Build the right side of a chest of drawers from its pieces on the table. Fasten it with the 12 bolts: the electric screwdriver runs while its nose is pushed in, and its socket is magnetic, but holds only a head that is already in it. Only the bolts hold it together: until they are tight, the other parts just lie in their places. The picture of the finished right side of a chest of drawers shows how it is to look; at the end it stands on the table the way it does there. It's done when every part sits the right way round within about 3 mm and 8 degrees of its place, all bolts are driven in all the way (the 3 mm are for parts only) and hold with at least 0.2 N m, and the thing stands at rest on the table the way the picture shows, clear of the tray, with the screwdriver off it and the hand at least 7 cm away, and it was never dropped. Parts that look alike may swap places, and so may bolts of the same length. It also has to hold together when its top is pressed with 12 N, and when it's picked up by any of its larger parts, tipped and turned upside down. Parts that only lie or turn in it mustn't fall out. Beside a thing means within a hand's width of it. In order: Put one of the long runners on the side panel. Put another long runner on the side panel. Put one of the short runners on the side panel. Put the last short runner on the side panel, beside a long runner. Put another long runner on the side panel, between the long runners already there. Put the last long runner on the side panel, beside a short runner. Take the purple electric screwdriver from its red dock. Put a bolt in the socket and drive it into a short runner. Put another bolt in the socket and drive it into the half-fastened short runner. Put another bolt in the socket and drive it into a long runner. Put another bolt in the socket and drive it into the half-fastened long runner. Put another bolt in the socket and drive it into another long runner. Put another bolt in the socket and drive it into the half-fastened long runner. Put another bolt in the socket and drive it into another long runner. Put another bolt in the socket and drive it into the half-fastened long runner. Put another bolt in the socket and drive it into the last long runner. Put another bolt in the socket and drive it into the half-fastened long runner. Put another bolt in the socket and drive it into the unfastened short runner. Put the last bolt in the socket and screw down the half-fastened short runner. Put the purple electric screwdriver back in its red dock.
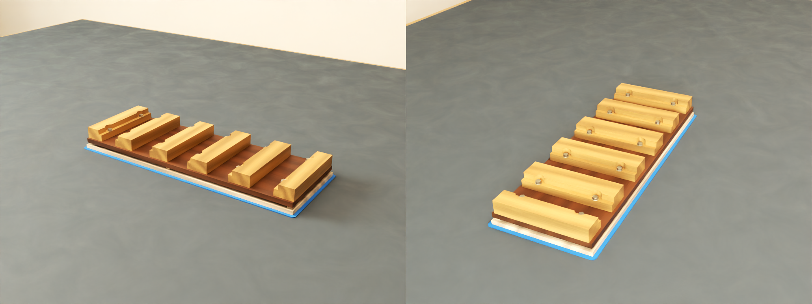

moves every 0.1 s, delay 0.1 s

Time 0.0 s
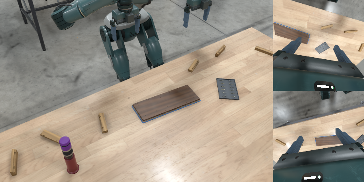C545 R488671514500600500584500554110e420650515 L568664532499600499583502555110e603628596

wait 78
L501501501500499500500
L505504504500496500500e504496506
L510509508500491500460e509494513
L516516514500484500460
L523522520500478500460
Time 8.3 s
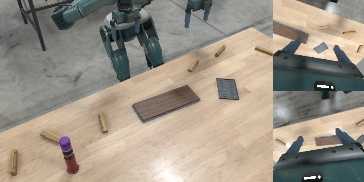C545 R487671514500600500584500554110e420650515 L570666533499600499580502560110e604626599

L528529525500473500460
L532531528500470500464
L533533530500468500500
L534532529500468500500
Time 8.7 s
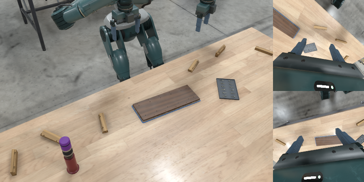C545 R488671514500600500584500554110e420650515 L581677543500600498552502585074e614631610

L534533528501468501500e518513536
L534532528500468500500
L534532529500468500500
L534532529500468500500
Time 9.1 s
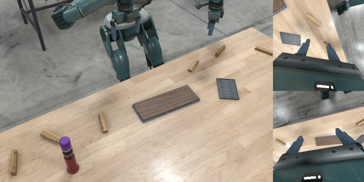C545 R488671514500600500584500554110e419649515 L595690556500600498508502600056e622637626

L535532528500468500500
L534533528500469500500
L534533529500468500500
L533533528501469500500
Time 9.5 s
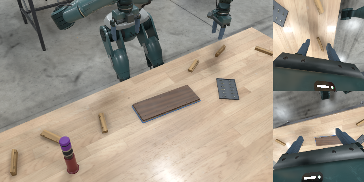C545 R488671514500600500584500554110e419649515 L609704568500600498463502593056e626644641

L529532526500473500500
L524531522500478500500
L517529516500484499500
L510525509500489499500e500504504
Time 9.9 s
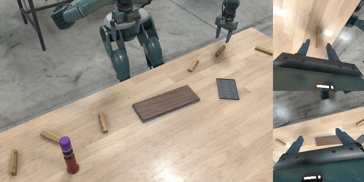C545 R488671514500600500584500554110e419649515 L621718579500600498429501571056e626649652

L503519503
L501512500
L499506500
hold
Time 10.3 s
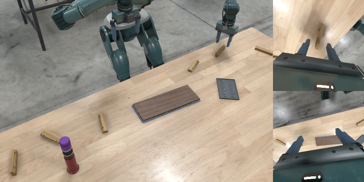C545 R488671514500600500584500554110e420650515 L624726581501600498423502563056e626650653

hold
L500500499
hold
L500500500
hold
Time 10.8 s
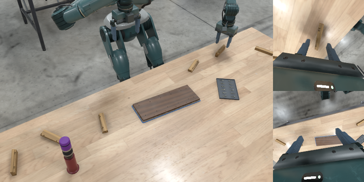C545 R488671514500600500584500554110e420650515 L623727581501600498423502564056e626651653

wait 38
L502502502500499500476
L505504505
L508508509500498500500
L510513512500498500500
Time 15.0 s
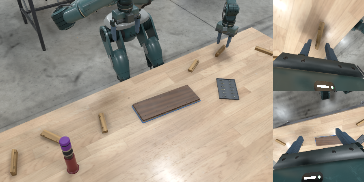C545 R488671514500600500584500554110e420650515 L625728582501600498422502563042e626651654

L509517511500498500500
L506518506
L502516501
L500512500
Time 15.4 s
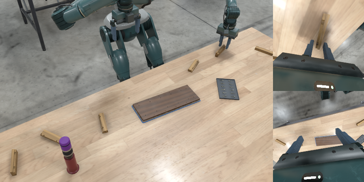C545 R488671514500600500584500554110e420650515 L628734586501600498421502561032e626653656

L499507500
L499504500
hold
L500501500
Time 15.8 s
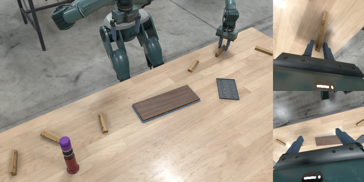C545 R488671514500600500584500554110e420650515 L628737586501600498421502561032e626654655

L500500500500500500468
hold
hold
hold
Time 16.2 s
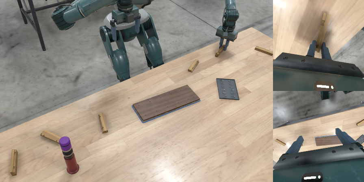C545 R488671514500600500584500554110e420650515 L628737586501600498421502561016e626654655

hold
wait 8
R503501500500499498500e498497501 L500499500
R510503501500498495500e496495502 L500495500
R520506503501496490460 L500489500
